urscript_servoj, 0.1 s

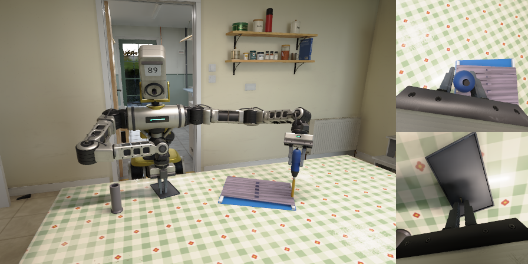R joints 75 19 -92 114 -105 90 -88, 318 -10 22, 0 0 -100, -7 100 0, 12. L joints 85 67 -70 53 -76 84 -55, 531 516 180, 39 -33 -86, -65 -76 0, 33. Torso joints 317. Base. Camera 1322 -116 554, -93 25 -25, 26 96 0
servoj([1.3135, 0.3283, -1.5987, 1.9958, -1.8379, 1.5624, -1.5389]) # right
rq_move(228) # right
servoj([1.4879, 1.1780, -1.2206, 0.9300, -1.3227, 1.4591, -0.9561]) # left
rq_move(177) # left
set_torso([0.317])
set_base([0.000, 0.000, 0.0000])

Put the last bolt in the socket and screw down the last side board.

servoj([1.3063, 0.3233, -1.6078, 1.9835, -1.8483, 1.5532, -1.5599]) # right
servoj([1.4735, 1.1797, -1.2211, 0.9319, -1.3176, 1.4455, -0.9620]) # left
rq_move(255) # left
